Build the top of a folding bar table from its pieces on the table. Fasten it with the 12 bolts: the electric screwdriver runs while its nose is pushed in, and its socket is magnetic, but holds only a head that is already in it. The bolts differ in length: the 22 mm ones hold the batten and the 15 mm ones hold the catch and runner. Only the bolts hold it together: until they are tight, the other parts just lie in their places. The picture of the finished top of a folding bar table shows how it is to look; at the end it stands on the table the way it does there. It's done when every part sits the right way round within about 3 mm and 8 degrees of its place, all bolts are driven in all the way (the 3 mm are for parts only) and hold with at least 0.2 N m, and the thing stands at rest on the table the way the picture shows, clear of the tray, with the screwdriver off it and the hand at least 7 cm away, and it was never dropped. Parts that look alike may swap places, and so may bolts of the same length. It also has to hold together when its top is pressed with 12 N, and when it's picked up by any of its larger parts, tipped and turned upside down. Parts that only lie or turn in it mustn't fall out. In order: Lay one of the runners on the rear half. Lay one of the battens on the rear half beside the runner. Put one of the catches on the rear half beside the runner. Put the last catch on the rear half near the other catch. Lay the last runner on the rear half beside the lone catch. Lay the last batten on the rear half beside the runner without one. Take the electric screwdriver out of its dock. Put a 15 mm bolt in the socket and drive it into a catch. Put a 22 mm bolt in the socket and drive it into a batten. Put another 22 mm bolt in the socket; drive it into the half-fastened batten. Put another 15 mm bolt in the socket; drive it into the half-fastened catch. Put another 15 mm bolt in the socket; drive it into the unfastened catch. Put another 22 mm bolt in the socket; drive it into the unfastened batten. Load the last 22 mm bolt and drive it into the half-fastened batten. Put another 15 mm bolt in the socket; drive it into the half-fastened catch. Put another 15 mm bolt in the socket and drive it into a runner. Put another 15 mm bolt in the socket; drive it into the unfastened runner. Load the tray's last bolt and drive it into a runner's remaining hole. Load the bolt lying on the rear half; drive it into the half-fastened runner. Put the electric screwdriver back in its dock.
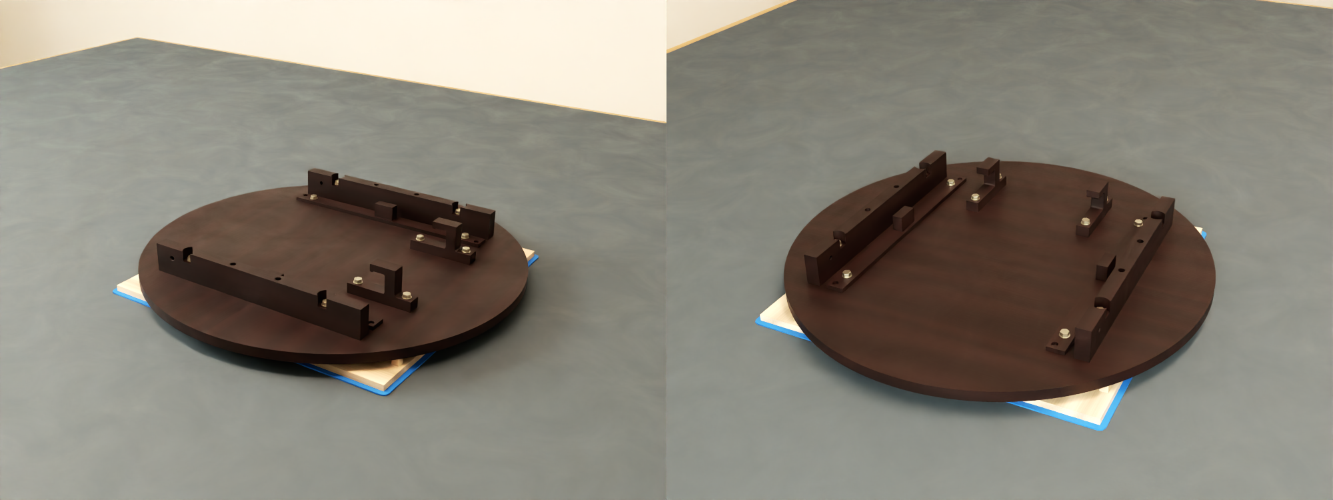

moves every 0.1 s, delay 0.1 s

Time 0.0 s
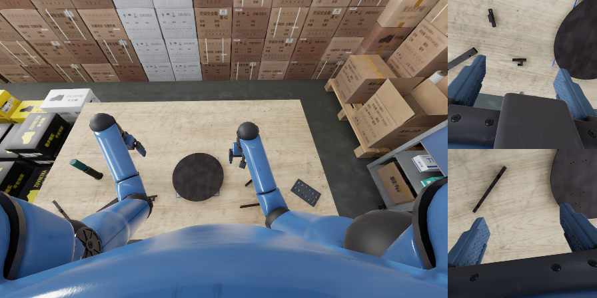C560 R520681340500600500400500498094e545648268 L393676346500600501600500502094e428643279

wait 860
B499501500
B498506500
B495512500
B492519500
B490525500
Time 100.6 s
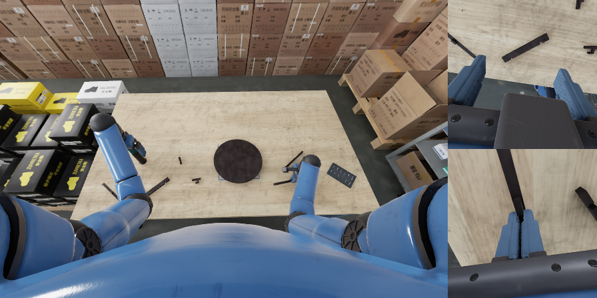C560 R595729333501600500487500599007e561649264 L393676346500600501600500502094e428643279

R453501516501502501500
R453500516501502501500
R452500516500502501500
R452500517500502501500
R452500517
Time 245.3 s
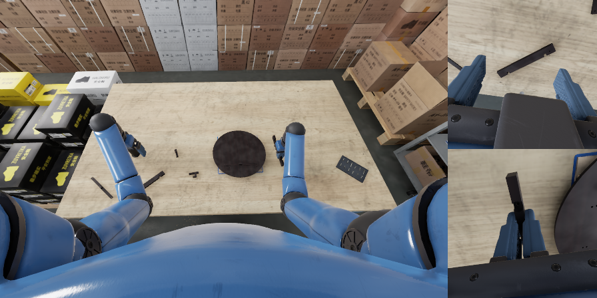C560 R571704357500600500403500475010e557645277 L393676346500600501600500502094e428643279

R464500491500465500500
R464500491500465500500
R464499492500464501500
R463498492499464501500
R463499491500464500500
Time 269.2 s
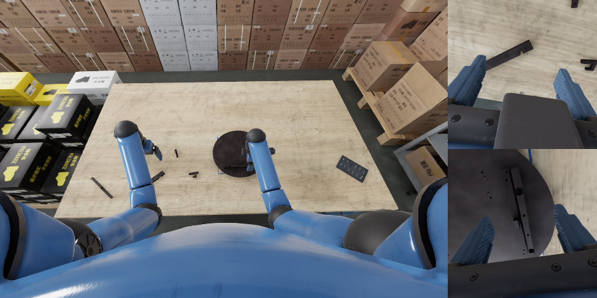C560 R532701347500600500503500400080e548648269 L412685344499600500600501507094e436646272

L542521495500496499500
L540520496500497499500
L541521496500497499500
L543522495500497500500
L542521495501497500500
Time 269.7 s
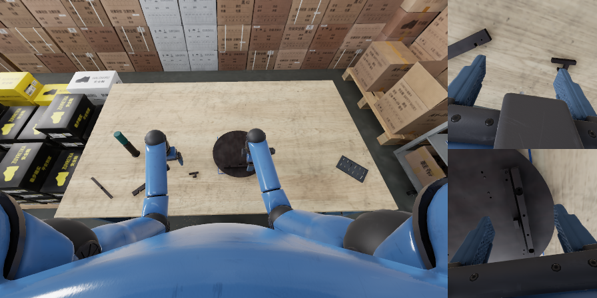C560 R532701347500600500503500400080e548648269 L435697342500600500599500514094e443649264

L540519495501497499500
L537517496500497499500
L532515497500497499500
L522511498
L513507498
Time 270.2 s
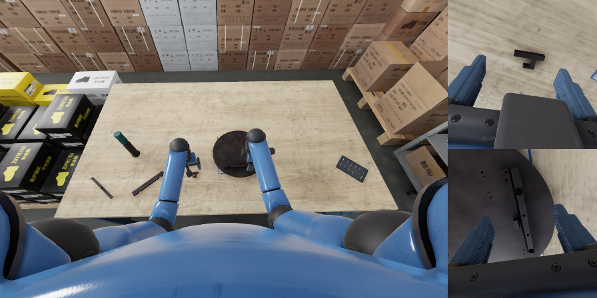C560 R532701347500600500503500400080e548648269 L455707340500600501598500519094e446649260

hold
L502500500500500500500
hold
hold
hold
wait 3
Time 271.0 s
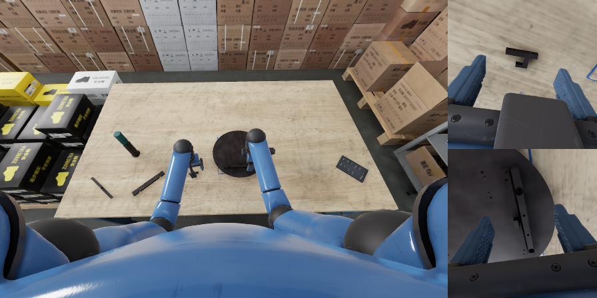C560 R532701347500600500503500400080e548648269 L458708339500600501598500519094e447649260

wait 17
L500501500
L500504500
L500508500500500500478
L499514500
L499518500
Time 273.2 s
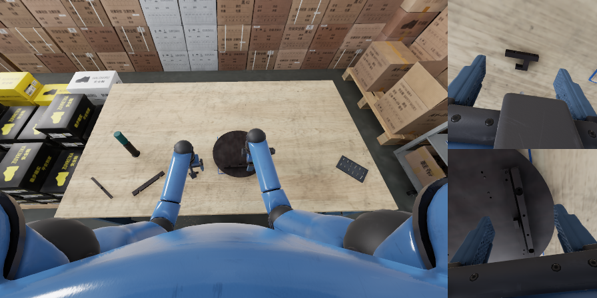C560 R532701347500600500503500400080e548648269 L458711339500600500598500519094e447649260

L500519499
L500517500
L500513500
L500509500
L500506500
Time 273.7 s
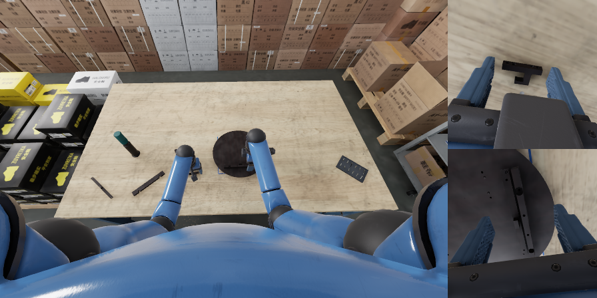C560 R532701347500600500503500400080e548648269 L458720339500600500598500519072e447649261

L500503500
hold
L500500500500500500460
L500500499500500500460
L500499500500500500460
hold
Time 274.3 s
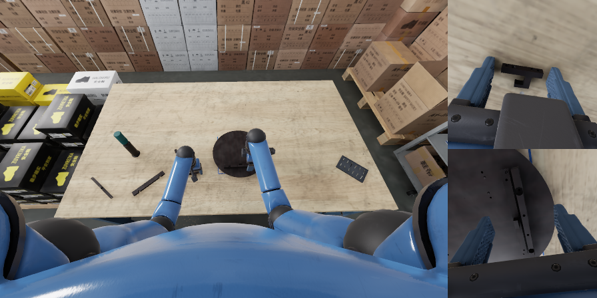C560 R532701347500600500503500400080e548648269 L458721339500600500598500519061e447649261

L500500500500500500460
L500500499500500500490
L500500499500500500490
L500500500500500500490
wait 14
L500497500
L500493500
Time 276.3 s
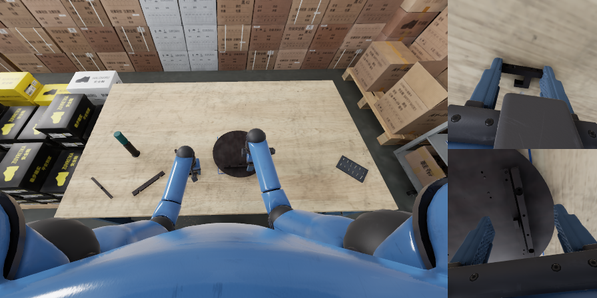C560 R532701347500600500503500400080e548648269 L458721339500600501598500519053e447649261

L500485500
L501479500500499500500
L502477499498496499500
L503478498495493498500
R496499500502496500500 L506482499491488497500
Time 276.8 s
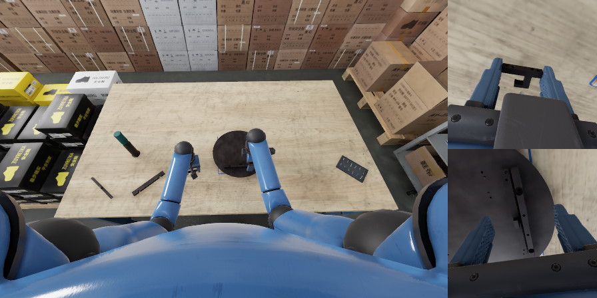C560 R532701347500600500503500400080e548648269 L458710339502600498597499525053e447649262

R491497500503491500480 L509486499488483496500
R484494500506484501500 L512490498485479493500
R478492499508477503500 L514492498484475491500
R472491498510471504500 L514491499485474489500
R467489498511467505500 L515491499486475488500
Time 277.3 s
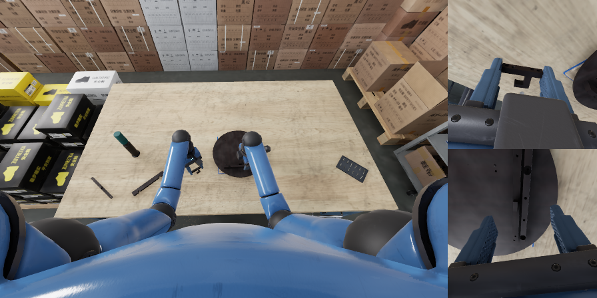C560 R524698347496599510532511406064e548649265 L464705338518596477581499558053e447647271

R466488497511466507500 L516491499487475487500
R466487497510467508500 L516491501488474485500
R466488497508468509500 L516491502489474484500
R467489497506469510500 L516490503491475484500
R467488495505468511500 L515491503494475483500
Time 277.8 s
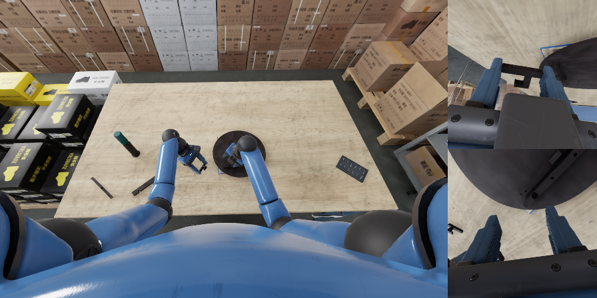C560 R505692346472594519577534446060e548650260 L473700339555579474544499590053e444646275

R466488494505468511500 L515491504496476483500
R469489493504470511500 L513491504497477484500
R474490494502473510500 L511491504498480486500
R481492496501481508500 L508494503498486489500
R488495497500489505500 L505497502499492493500
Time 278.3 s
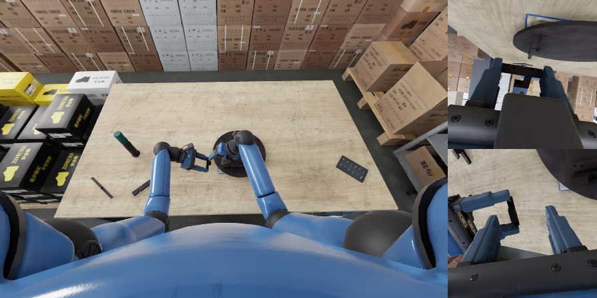C560 R489686343448585503585552495060e546648266 L480695341582558498503499600053e442648265

R495498498500494502500 L502499501500496497500
R499499500500498501500
hold
hold
hold
hold
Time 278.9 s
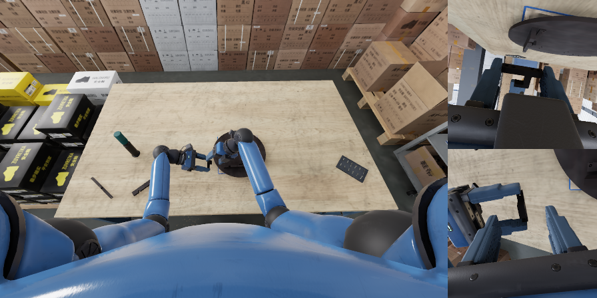C560 R487685342445584499584555501060e545648268 L481695341584554502498500600053e442649262

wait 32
R500500500500500500468
R498502500
R496505500
R494510500500500499500
R491513500
R490515499
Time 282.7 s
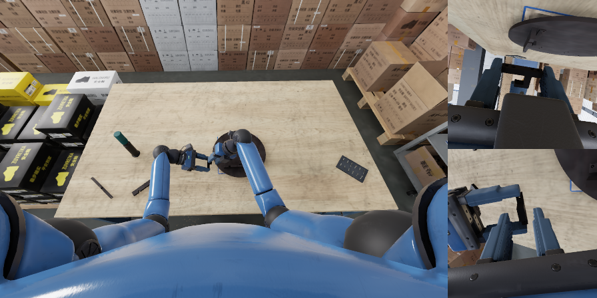C560 R484688342446584499584554501028e544648269 L481695341584554502498500600053e442649263

R491514499500500499500
R493510500
R496507500
R498504500
hold
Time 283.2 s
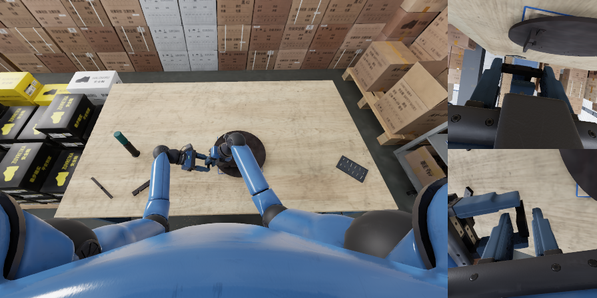C560 R481694342447585499585553501028e543647269 L481695341584554502498500600053e442649262

hold
R500500499500500500472
hold
hold
hold
hold
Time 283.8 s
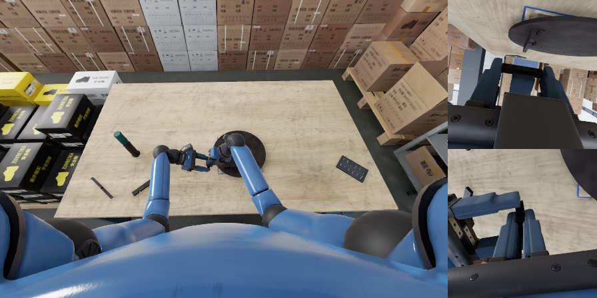C560 R480694342447585499585553501010e543647269 L481695341584554502498500600053e442649262

hold
R500500500
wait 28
L500499500500500500521
hold
hold
hold
hold
hold
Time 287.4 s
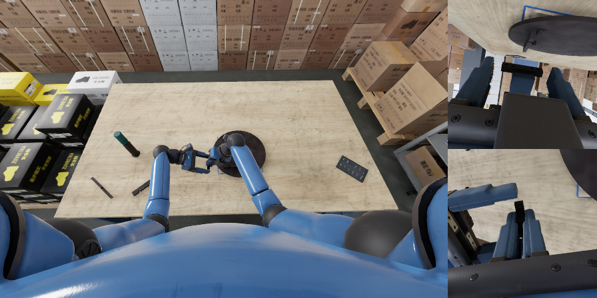C560 R480695342447585499585553501010e543647269 L481694341584554502498500600074e442649263

L499499499
L496498499
L492495500
L487492501500501501500
R502500501500501500500 L481492503500504503506
R507501503500505498500 L474495505501509507500
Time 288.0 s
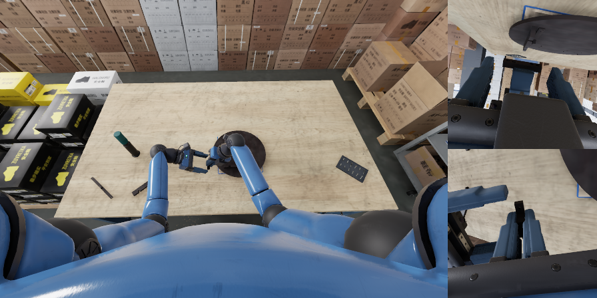C560 R480695342447585499585553501010e543647269 L476692342583555501499500600074e441649264

R515502506499511496500 L471500509502514512500
R525504510499519494500 L471506513503519515500
R535506513498525491500 L471510516504523517500
R542507514497530489500 L471512517505524519500
R546508515496533489500 L470513518507524519500
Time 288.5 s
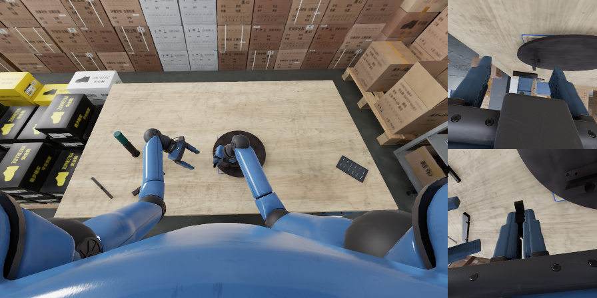C560 R491696346456589510586545477010e546648266 L462694347567572482528498596080e438644280

R548507516494534489500 L470513519509524518500
R548507515493533489500 L470513521511524517500
R545507513492532491500 L471512522513525516500
R543507512491532492500 L470512523514525515500
R545506512490532493500 L469512525516525514500
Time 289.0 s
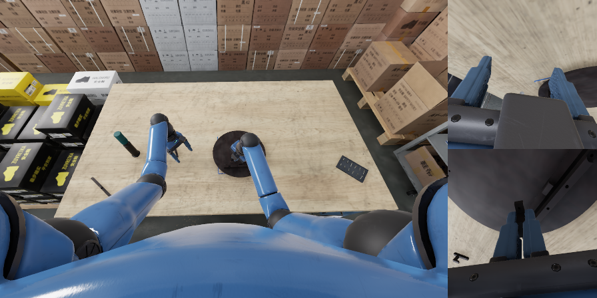C560 R517701354484597518561524425010e547648267 L446701358529592475569498573080e439636294

R545506512489532494500 L471512524517525513500
R540506510490529496500 L476510522516522510500
R532504507492524497500 L482507517513517507500
R523503505494517498500 L488504511509511505500
R513501503496510499500 L493503506505506503500
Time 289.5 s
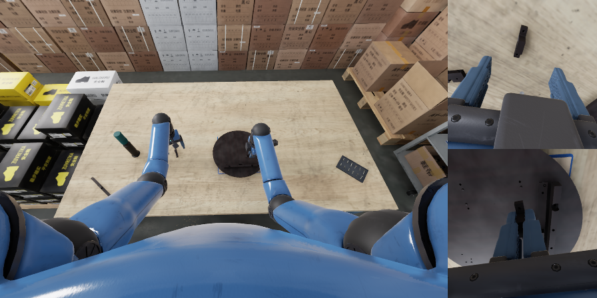C560 R539704359499600504512504401010e549645278 L431706370502600496593499537080e439636294

L497501503
L499500501501500500500
R500500500
hold
hold
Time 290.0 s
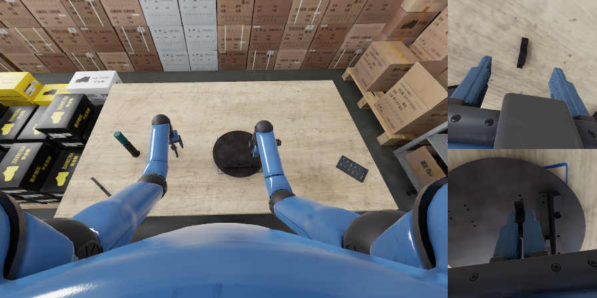C560 R542705360500600500504500400010e549644281 L429707372500600500595500532080e439637294

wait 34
R500502500
R500505500
R500509500
R499513499
R499515499
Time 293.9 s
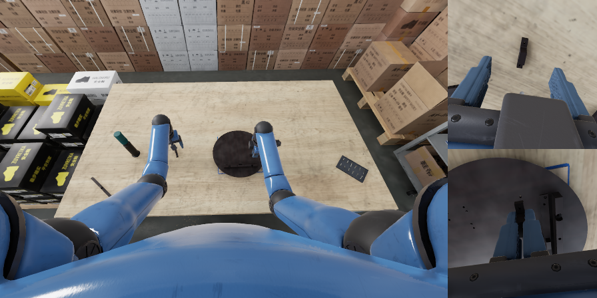C560 R542708361500600500504500400010e549644281 L429707372500600500595500533080e439637294

R499514499
R500511500
R500507500
R500503500
hold
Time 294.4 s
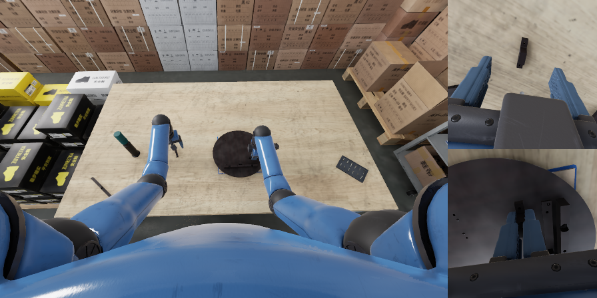C560 R542714360500600500504500400010e549644282 L429707372500600500595500533080e439637293

hold
hold
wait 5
R500501500
R500502500
R500502500
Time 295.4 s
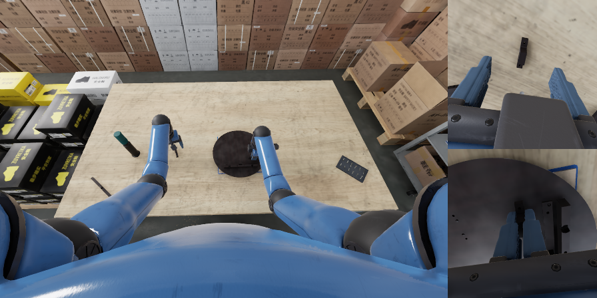C560 R542714361500600500504500400010e549644282 L429707372500600500595500533080e439637294

R500502499
R500503499
R500503499
R500503499
R500504499
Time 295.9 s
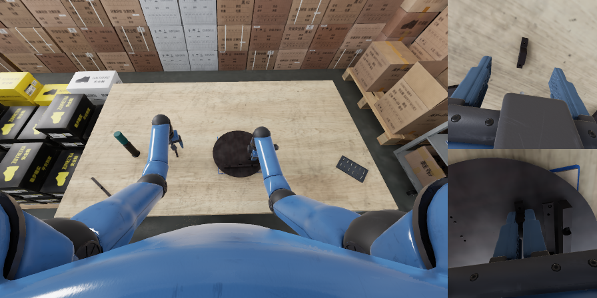C560 R542715361500600500504500400010e549644282 L429707372500600500595500533080e439637294

R500505499
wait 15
R500504499
hold
R500502499
hold
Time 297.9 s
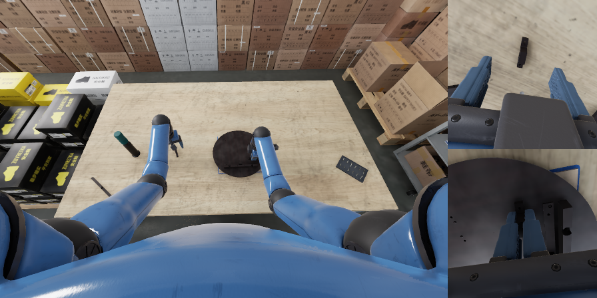C560 R542715361500600500504500400010e549644282 L429707372500600501595500533080e439637294

R500501499
R500500499500500500515
R500500499500500500509
hold
hold
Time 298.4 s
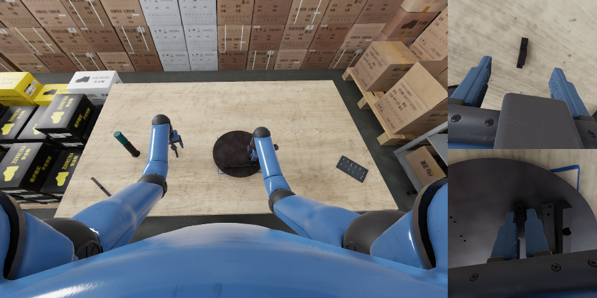C560 R542715360500600500504500400021e549644282 L429707372500600500595500533080e439637293

R500499500
R500496500
R500491500
R500484500
R500478500500500500540
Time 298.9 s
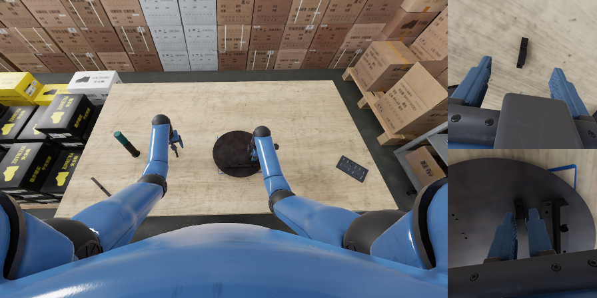C560 R542713360500600500504500400019e549644281 L429707372500600500595500533080e439637293

R500476500500500500540
R500477500500500500540
R500483500500500500540
R500489500500500500540
R500495500500500500536
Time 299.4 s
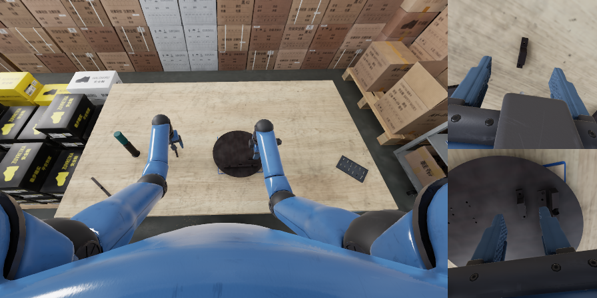C560 R542702360500600501504501400052e549644280 L429707372500600500595500533080e439637294

hold
hold
hold
hold
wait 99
L500501500
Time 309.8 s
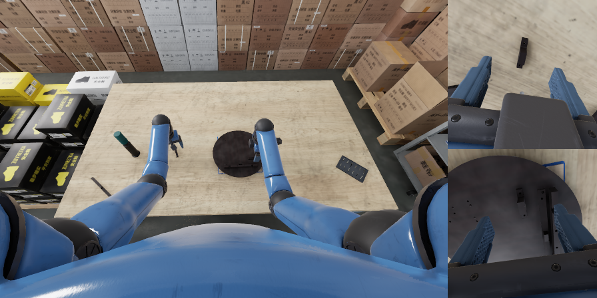C560 R542701360500600501504501400080e549644280 L429707372500600500595500533080e439637293

L500504500
L500510500500500500460
L500516500500500500460
L500519501500500500460
L499518500
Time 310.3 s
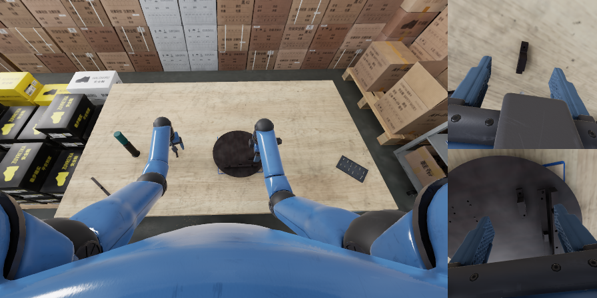C560 R542701360500600501504501400080e549644280 L429714372500600500595500533079e439635296

L499515500
L500512500501500500464
L500508500
L500505500
L500502500
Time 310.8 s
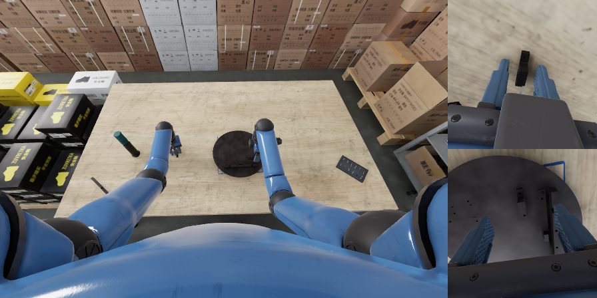C560 R542701360500600501504501400080e549644280 L429720372500600501595500533029e439634297

hold
L500500500500500500472
hold
hold
hold
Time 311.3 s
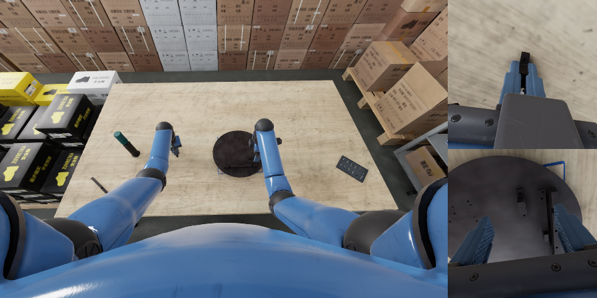C560 R542701360500600501504501400080e549644280 L429720372500600501595500533010e438634298

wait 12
L500498500
L500494499
L500488499
L500481499
L502475499500502500500
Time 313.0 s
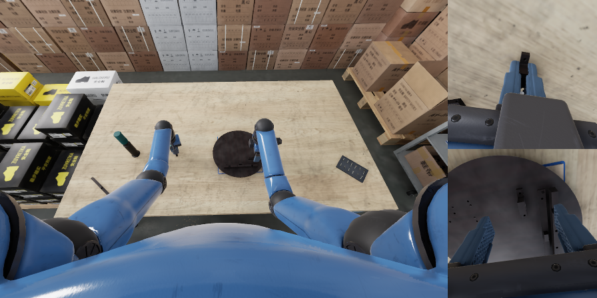C560 R542701360500600501504501400080e549644280 L429715372500600501595500533010e439636295

L507474499500505500500
L515478497499510500500
L526483495499518500500
L536490493500526500500
L543496492500531500500
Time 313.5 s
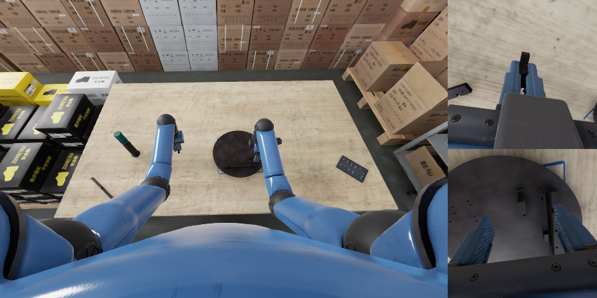C560 R542701360500600501504501400080e549644280 L438705371500600501599500511010e442638292

L547499491500533500500
L548499491500534499500
L548499491500535499500
L548500491500535500500
L549501491500535500500
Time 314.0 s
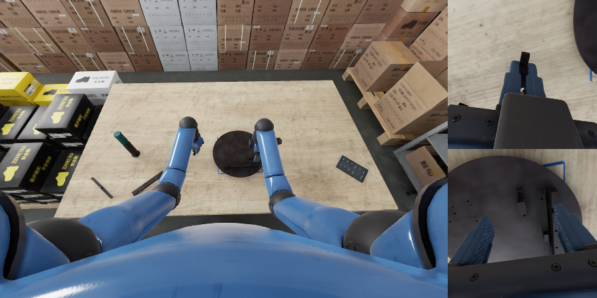C560 R542701360500600501504501400080e549644280 L467704365500600501582501443010e452641286

L549501490500534499500
L549500490500534499500
L548499491500534500500
L546499492500533500500
L542499492500530500500
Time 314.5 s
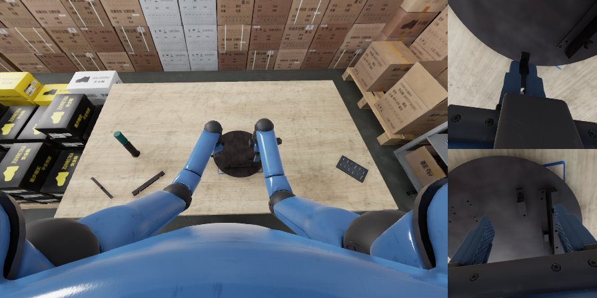C560 R542701360500600501504501400080e549644281 L491704361500600501536501407010e460640286

L534498494500524499500
L523499496500516499500
L513499498500509500500
L505500498500504500500
hold
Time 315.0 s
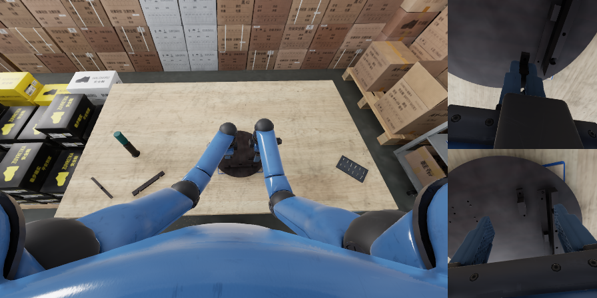C560 R542701360500600501504501400080e549644280 L505704358501600501503501400010e467637288

hold
hold
hold
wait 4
B502496500
B508488500
